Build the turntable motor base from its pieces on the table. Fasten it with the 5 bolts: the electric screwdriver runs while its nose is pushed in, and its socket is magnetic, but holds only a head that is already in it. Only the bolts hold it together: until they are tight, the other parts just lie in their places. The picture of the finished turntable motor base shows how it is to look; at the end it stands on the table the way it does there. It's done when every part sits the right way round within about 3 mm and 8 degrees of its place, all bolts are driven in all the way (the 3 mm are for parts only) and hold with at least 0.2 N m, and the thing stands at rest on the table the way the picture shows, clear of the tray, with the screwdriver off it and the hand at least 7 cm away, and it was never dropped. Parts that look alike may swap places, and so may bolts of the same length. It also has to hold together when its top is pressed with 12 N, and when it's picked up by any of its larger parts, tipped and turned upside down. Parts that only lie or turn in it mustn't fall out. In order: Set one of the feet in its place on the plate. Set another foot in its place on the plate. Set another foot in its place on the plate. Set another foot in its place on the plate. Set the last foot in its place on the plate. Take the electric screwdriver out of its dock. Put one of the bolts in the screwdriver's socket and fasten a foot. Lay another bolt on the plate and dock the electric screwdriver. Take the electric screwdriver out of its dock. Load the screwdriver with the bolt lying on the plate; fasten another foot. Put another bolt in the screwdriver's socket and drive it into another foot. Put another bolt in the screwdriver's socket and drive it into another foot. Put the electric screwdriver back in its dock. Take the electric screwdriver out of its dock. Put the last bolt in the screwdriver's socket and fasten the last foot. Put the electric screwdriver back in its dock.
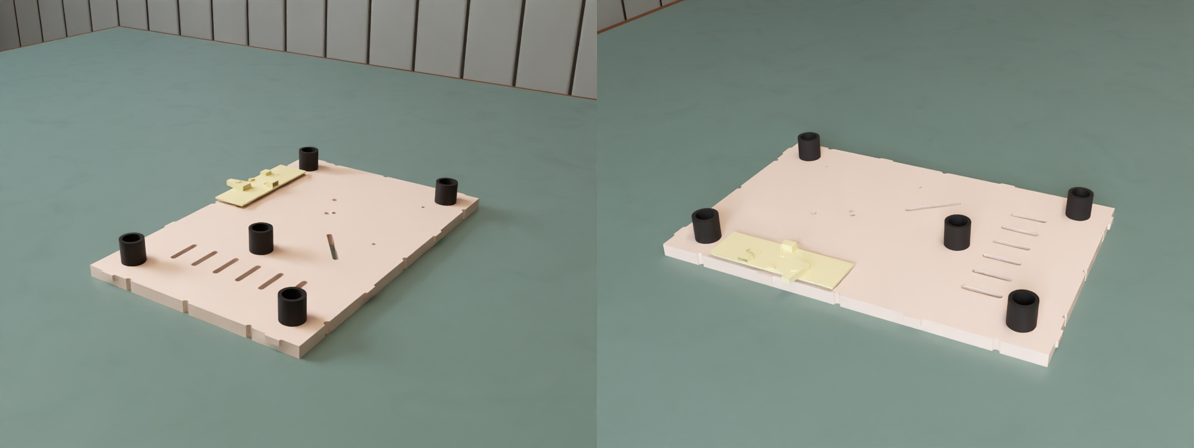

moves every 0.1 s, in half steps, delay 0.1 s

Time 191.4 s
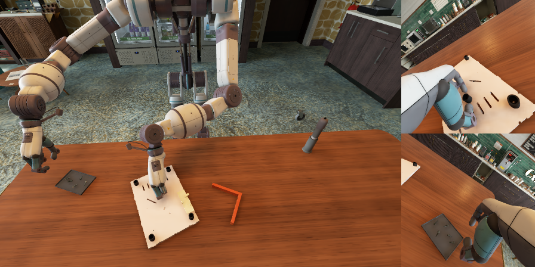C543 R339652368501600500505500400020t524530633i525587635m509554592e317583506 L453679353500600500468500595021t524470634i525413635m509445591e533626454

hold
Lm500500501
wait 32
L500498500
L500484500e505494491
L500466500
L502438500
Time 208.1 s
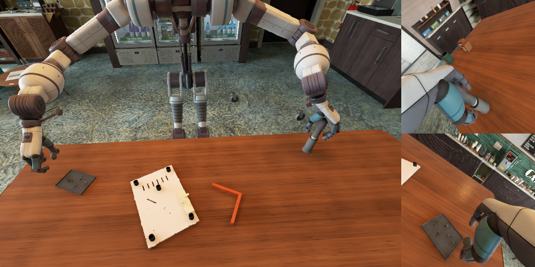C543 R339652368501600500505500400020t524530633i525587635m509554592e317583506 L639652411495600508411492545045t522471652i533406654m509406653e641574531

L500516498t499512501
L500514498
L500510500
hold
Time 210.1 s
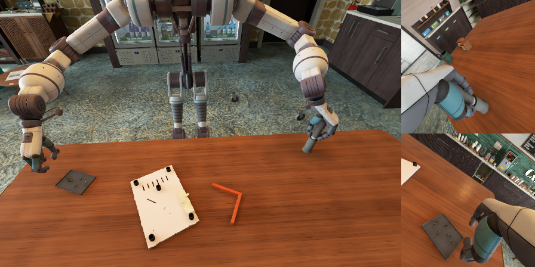C543 R339652368501600500505500400020t524530633i525587635m509554592e317583506 L639654411495600508411492545027t522467654i534419655m509420655e640575531

Lm500506500
Lt501488497i499507498m500505497
Lt502475493i498513496m499511494
Lt503465487i498519493m498516491
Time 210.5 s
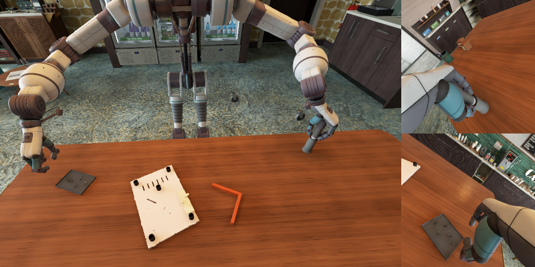C543 R339652368501600500505500400020t524530633i525587635m509554592e317583506 L639654411495600508411492545021t522464652i534420654m509424654e640575531

Lt503467488i498519494m498517492
Li497519494
Lm500514494
Li496520493m500513494
hold
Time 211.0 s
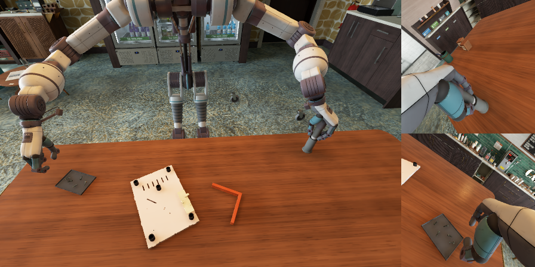C543 R339652368501600500505500400020t524530633i525587635m509554592e317583506 L639654411495600508411492545018t521462652i534420655m508427653e640576531

hold
hold
hold
hold
hold
hold
Lt503468488
hold
hold
hold
hold
Lm500512495
hold
hold
hold
hold
Li497521493
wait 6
Lt502468488
hold
Li497521492
hold
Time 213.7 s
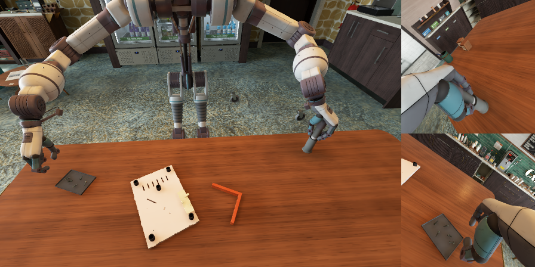C543 R339652368501600500505500400020t524530633i525587635m509554592e317583506 L639654411495600508411492545018t521462652i534421655m508427653e640576531

hold
Lm501511495
hold
hold
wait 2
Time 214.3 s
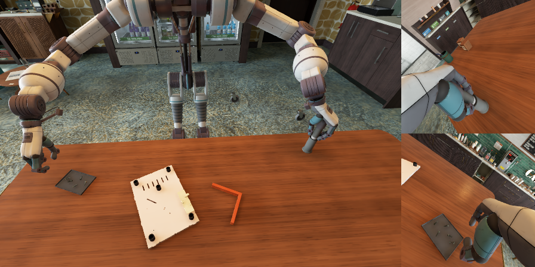C543 R339652368501600500505500400020t524530633i525587635m509554592e317583506 L639654411495600508411492545018t521462652i534421655m509426654e640576531

hold
hold
hold
hold
hold
Li496521492
hold
Lt503468488
hold
Lm499511496
hold
hold
Li497522492
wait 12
Lm500510496
hold
hold
hold
hold
hold
hold
hold
hold
hold
hold
hold
Li497523491
hold
hold
R500504500t500501500i500498500 L498496500
R502516500500504500500t500504500i501495500 L498490500
R506532499500510500500 L498478498
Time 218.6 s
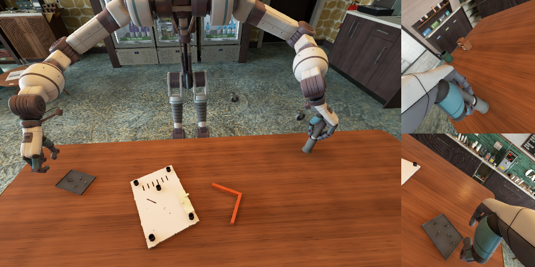C543 R339653368501600500505500400020t524530633i525586635m509554592e317583506 L639654411495600508411492545018t521462652i535421655m508426654e640575531

R508550501500516500500t500504500i501495500 L498462498m500510496
R508558503500518500500i500495500 L500442498
R508558503500518500500t500502500 L500422500t505468487e520444499
R508548501498516502500t500502500i500498500 L500406500
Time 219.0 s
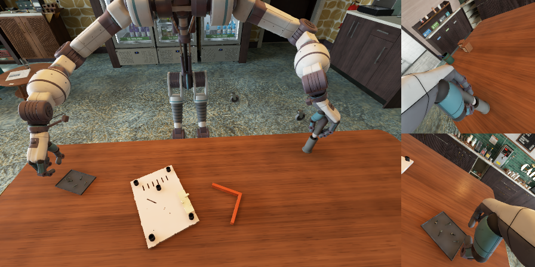C543 R341663368501600500494500400011t524535633i526579635m509554592e322593506 L639645411495600507411492545018t520462652i535421654m509426654e643569531

R506536499498512502500t500503500 L500396500
R502522500t500499500i500499500 L492396497502504500500
R500510500t500501499i500497499m500500498 L467412485502512500500e512448486
R500504502500502500500t500503498i501495498m500499496 L442436474502522502500t505468488
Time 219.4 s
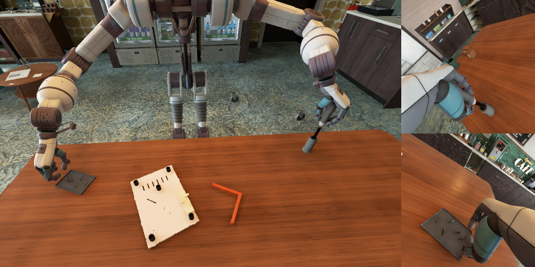C543 R341669368501600499488499401009t524536633i526578635m509554592e325597506 L638626410496600508412493546018t520462652i535421654m509426654e646557530

Rt500505498 L424460463500530500500
Rt500501501i500503501m500500502 L412486462500536502500m500509496
L405490457500538502500
Ri499504502 L405484457500538500500
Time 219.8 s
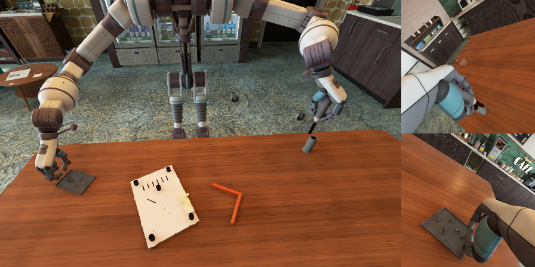C543 R342670368501600500487500401005t524539632i527576634m509553591e326597507 L622619403497600509424492564018t520462652i535421654m509426654e645561523

L403488458500538500500
L401486458498538502500i495523491
L401486456498538502500t506468488
L401486458498538502500
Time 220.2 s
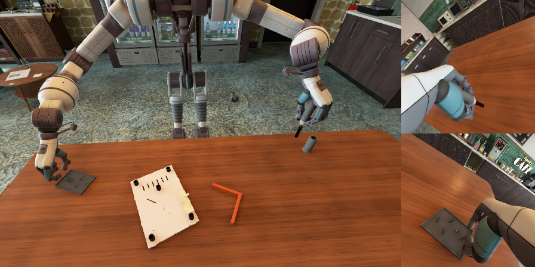C543 R342669368501600499487499401007t524538633i526578636m509554592e326597507 L602616395500600510443492582018t520462652i534421654m509426654e640574513

L401488458500538502500m499509497
L403488460500538502500
L403488460500538500500
L403488460498538500500
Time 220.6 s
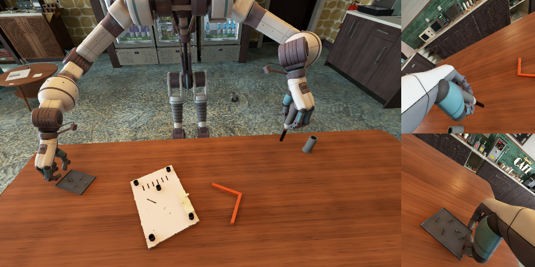C543 R342669368500600499487499401007t524538633i526578636m509554592e326597507 L585615388502599510464491593018t521463652i533421654m508427654e635582503

L403486458498538502500
L403488460498538502500
L401486460500538502500
L401486460500538502500
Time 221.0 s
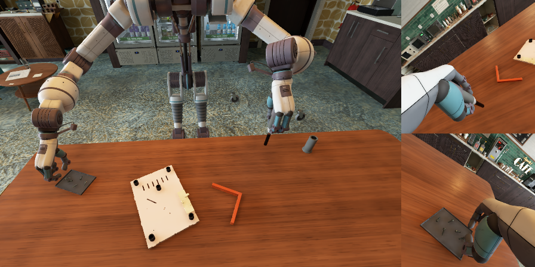C543 R342669368500600499487499401007t524538633i526578636m509554592e326597507 L565612380504600509490492599018t521463652i533421654m508427654e627589490

L401486458500538502500
L403488458498538502500
L403488458498538502500t504467488
R500500500 L405486459498538500500
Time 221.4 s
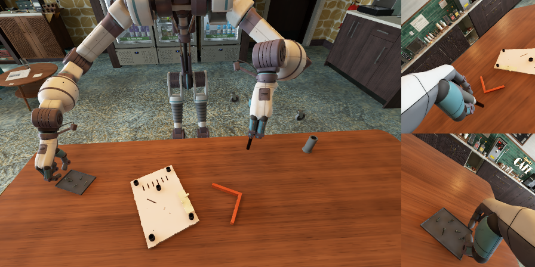C543 R342669368500600499487500401007t524538633i526578636m509554592e326597507 L545610371506600508517491598018t521463652i533421654m508427654e617593475

L403488460500538500500
L405490457500538502500
L403488458500538502500e445502425
L403486458498538502500
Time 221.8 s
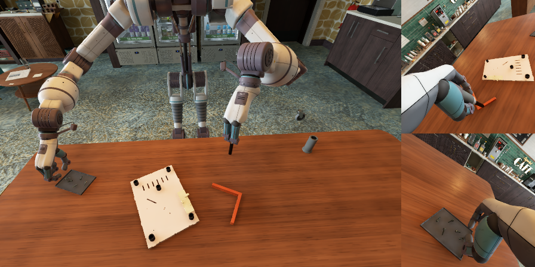C543 R342669368500600499487499401007t524538633i526578636m509554592e325597507 L523608362508599506546491589018t521463652i533421654m508427654e602594456

L403486460498538500500t505467487
L403482458498538502500
L401484460500538502500
L401490460500538502500
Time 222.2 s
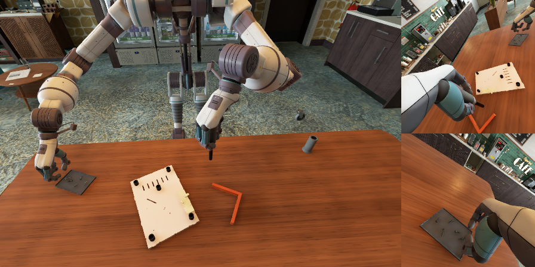C543 R342669368500600499487499401007t524538633i526578636m509554592e325597506 L506605355509600503565491575018t521463652i533421654m508427654e592593445

L401486460498538500500
L405486459498538500500
L407488461498536502500
L413486460500534502500
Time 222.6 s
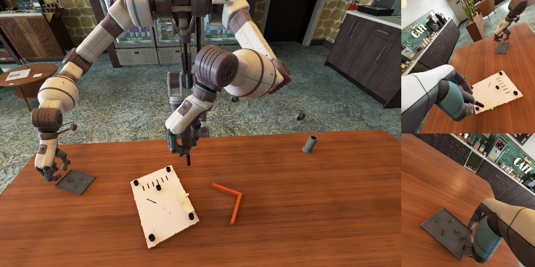C543 R342669368501600499487499401007t524538633i526578636m509554592e325598507 L486604347510599501583491555018t521463652i533421654m508427654e576589433

L424488467500530500500
L438490475498524500500
L457494484498516502500
L474494490498510502500
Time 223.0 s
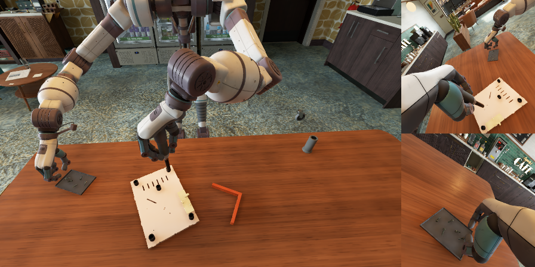C543 R341669368501600499487499401007t524538633i526578636m509554592e325598507 L470602340510600499593491536018t521463652i533421654m508427654e561584424

L489496496m500508497
hold
L500500500500500500500
hold
